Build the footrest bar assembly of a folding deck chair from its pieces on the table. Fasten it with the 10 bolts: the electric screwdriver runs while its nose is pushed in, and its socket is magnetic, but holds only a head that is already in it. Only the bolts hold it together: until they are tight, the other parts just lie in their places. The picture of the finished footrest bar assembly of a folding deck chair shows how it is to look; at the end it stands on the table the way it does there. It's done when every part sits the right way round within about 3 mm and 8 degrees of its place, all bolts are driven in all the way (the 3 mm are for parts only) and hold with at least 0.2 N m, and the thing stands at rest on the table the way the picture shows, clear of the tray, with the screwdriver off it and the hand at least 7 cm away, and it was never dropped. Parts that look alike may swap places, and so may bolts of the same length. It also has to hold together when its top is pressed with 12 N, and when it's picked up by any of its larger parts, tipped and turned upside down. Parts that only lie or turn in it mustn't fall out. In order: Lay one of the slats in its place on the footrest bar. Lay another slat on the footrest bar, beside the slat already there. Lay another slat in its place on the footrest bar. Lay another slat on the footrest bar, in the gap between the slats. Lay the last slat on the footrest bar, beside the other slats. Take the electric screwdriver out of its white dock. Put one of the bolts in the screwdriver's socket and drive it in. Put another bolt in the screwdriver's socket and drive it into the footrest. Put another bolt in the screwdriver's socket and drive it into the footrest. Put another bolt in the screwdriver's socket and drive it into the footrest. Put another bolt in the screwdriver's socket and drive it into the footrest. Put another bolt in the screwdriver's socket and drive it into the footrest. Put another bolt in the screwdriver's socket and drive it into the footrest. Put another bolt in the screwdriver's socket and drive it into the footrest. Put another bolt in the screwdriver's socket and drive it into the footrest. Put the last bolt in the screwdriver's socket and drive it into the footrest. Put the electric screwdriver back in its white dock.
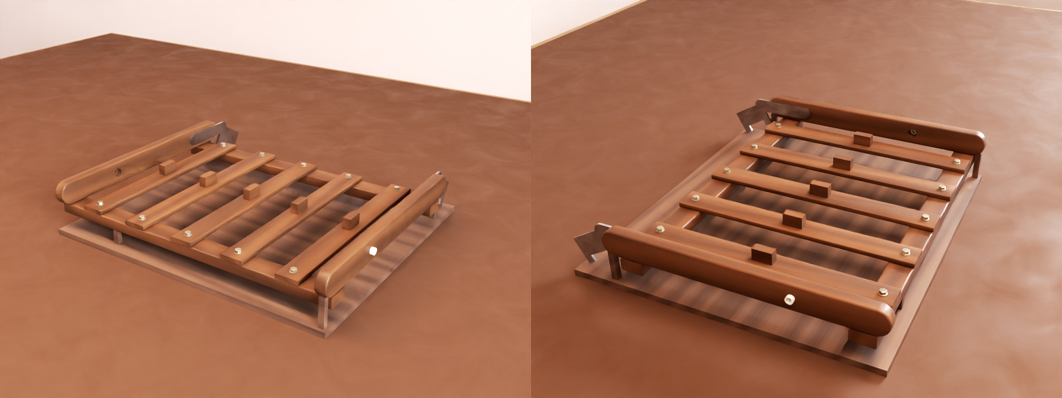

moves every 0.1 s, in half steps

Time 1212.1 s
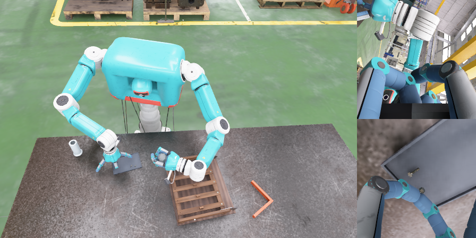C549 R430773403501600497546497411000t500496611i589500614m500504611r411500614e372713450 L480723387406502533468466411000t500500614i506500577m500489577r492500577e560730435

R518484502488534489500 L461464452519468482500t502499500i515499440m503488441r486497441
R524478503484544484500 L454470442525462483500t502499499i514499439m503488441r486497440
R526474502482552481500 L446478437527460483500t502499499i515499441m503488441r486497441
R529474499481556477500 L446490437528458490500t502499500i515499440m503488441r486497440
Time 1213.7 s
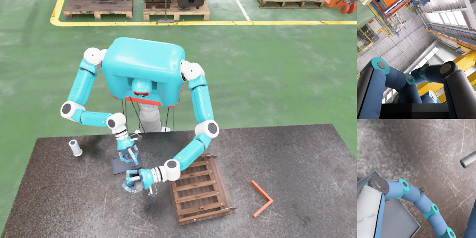C549 R455755397535574442416497446000t500496611i588500614m500504611r412500615e372733458 L454727353406500465534519408000t500500614i506500577m500490576r492500577e546731430

R508494490t500506496i498500502r502500502e505494494 Lt502500500i514499439m503488441r486497441
Rt500503497i498500502m500494496 Lt502500500i515499441m503488441r486497440
R500496500500500500500i499500500r500500501 Lt502500500i515499440m503488441r486497441
Ri501500499r499500499 Lt502500500i514499439m503488441r486497440
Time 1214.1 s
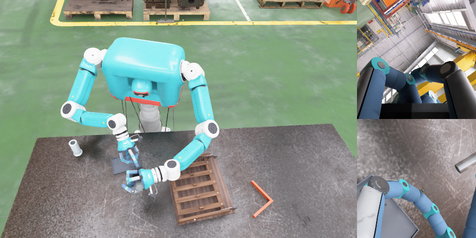C549 R455755396535574442416497446000t500496611i586500616m500504611r413500616e373732457 L454727353406500465534519408000t500500614i506500577m500490576r492500577e546731430

Rt500504497r497500498 Lt502500500i515499441m503488441r486497441
Rt500505497i501500500m500493495r496500497 Lt502500500i515499440m503488441r486497440
Rt500505496i499500501m500492494r496500497 Lt502500500i514499439m503488441r486497441
Rt500505497m500493495 Lt502500500i515499441m503488441r486497440
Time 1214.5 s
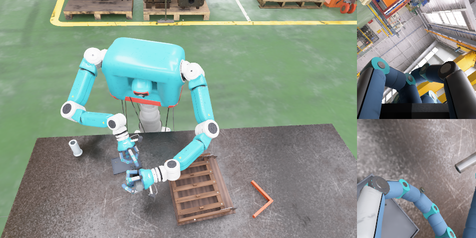C549 R455755396535574442416497446000t500496611i587500616m500504611r410500614e373732457 L454727353406500465534519408000t500500614i506500577m500490576r492500577e546731430

Rt500504497i499500500m500494496r499500499 Lt502500500i515499440m503488441r486497441
Ri501500499r499500499 Lt502500500i514499439m503488441r486497440
Lt502500500i515499441m503488441r486497441
Ri502500499r501500500 Lt502500500i515499440m503488441r486497440
Lt502500500i514499439m503488441r486497441
Rr502500501 Lt502500500i515499441m503488441r486497440
Lt502500499i515499440m503488441r486497441
Lt502500499i514499439m503488441r486497440
Lt502500499i515499441m503488441r486497441
Lt502499500i515499440m503488441r486497440
Lt502499500i514499439m503488441r486497441
Lt502499500i515499441m503488441r486497440
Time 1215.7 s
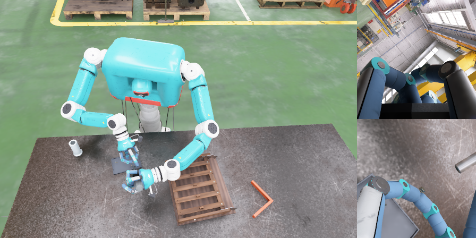C549 R455755396535574442416497446000t500496611i589500615m500504611r411500614e373732457 L454727353406500465534519408000t500499613i506500577m500490576r492500577e546731430

Lt502499500i515499440m503488441r486497441
Lt502499499i514499439m503488441r486497440
Lt502499499i515499441m503488441r486497441
Lt502499499i515499440m503488441r486497440
Lt502500500i514499439m503488441r486497441
Lt502500500i515499441m503488441r486497440
Lt502500500i515499440m503488441r486497441
Lt502500500i514499439m503488441r486497440
Lt502500500i515499441m503488441r486497441
Lt502500500i515499440m503488441r486497440
Lt502499500i514499439m503488441r486497441
Lt502499500i515499441m503488441r486497440
Lt502499500i515499440m503488441r486497441
Lt502500500i514499439m503488441r486497440
Lt502500500i515499441m503488441r486497441
Lt502500500i515499440m503488441r486497440
Lt502500500i514499439m503488441r486497441
Lt502500500i515499441m503488441r486497440
Lt502500500i515499440m503488441r486497441
Lt502500500i514498439m503488441r486497440
Lt502500500i515499441m503488441r486497441
Lt502500500i515499440m503488441r486497440
Lt502500500i514498439m503488441r486497441
Lt502500500i515499441m503488441r486497440
Lt502500500i515499440m503488441r486497441
Lt502500500i514498439m503488441r486497440
Lt502500500i515499441m503488441r486497441
Lt502500500i515499440m503488441r486497440
Lt502500500i514498439m503488441r486497441
Lt502500500i515499441m503488441r486497440
Lt502500500i515499440m503488441r486497441
Lt502500500i514498439m503488441r486497440
Lt502499500i515499441m503488441r486497441
Lt502499499i515499440m503488441r486497440
Lt502499499i514498439m503488441r486497441
Lt502500499i515499441m503488441r486497440
Lt502500500i515499440m503488441r486497441
Lt502500500i514498439m503488441r486497440
Lt502500500i515499441m503488441r486497441
Lt502499500i515499440m503488441r486497440
Lt502499500i514498439m503488441r486497441
Lt502499500i515499441m503488441r486497440
Lt502499500i515499440m503488441r486497441
Lt502500500i514498439m503488441r486497440
Lt502500500i515499441m503488441r486497441
Lt502500500i515499440m503488441r486497440
Lt502500500i514498439m503488441r486497441
Lt502500500i515499441m503488441r486497440
Lt502500500i515499440m503488441r486497441
Lt502500500i514498439m503488441r486497440
Lt502500500i515499441m503488441r486497441
Lt502500500i515499440m503488441r486497440
Lt502500500i514498439m503488441r486497441
R504492495 Lt502500500i515499441m503488441r486497440
R507486485500502503500 Lt502500500i515499440m503488441r486497441
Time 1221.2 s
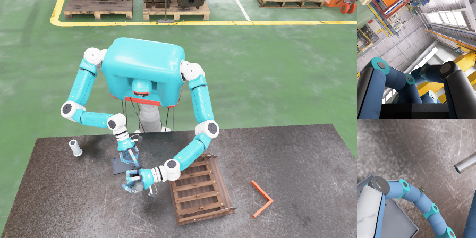C549 R455755396535574442416497446000t500496611i589500615m500504611r411500614e373732456 L454727353406500465534519408000t500500614i506500577m500490576r492500577e546731430

R508482480498504504500 Lt502500500i514498439m503488441r486497440
R507482478496504505500 Lt502500500i515499441m503488441r486497441
R506482481498502504500 Lt502500500i515499440m503488441r486497440
R504486485 Lt502500500i514498439m503488441r486497441
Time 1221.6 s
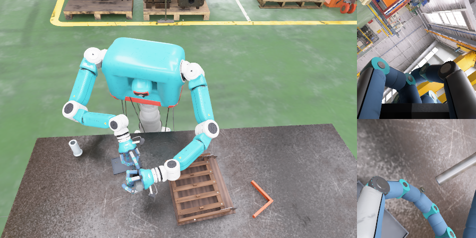C549 R457752391531574440415494448000t500496611i589500615m500504611r411500614e377729454 L454727353406500465534519408000t500500614i506500577m500490576r492500577e546731430

R502488489 Lt502500500i515499441m503488441r486497440
R501488492 Lt502500499i515499440m503488441r486497441
R504488495 Lt502500499i514498439m503488441r486497440
R503490498 Lt502499500i515499441m503488441r486497441
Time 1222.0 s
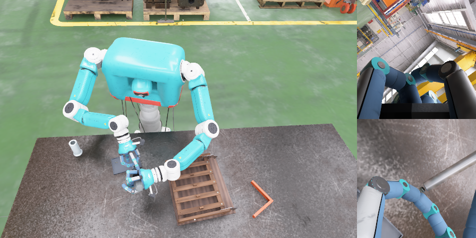C549 R458750388531574440415494448000t500496611i589500615m500504611r411500614e379727453 L454727353406500465534519408000t500500613i506500577m500490576r492500577e546731430

R502494499 Lt502499500i515499440m503488441r486497440
Lt502499500i514498439m503488441r486497441
R499498498 Lt502499499i515499441m503488441r486497440
R500498497 Lt502499499i515499440m503488441r486497441
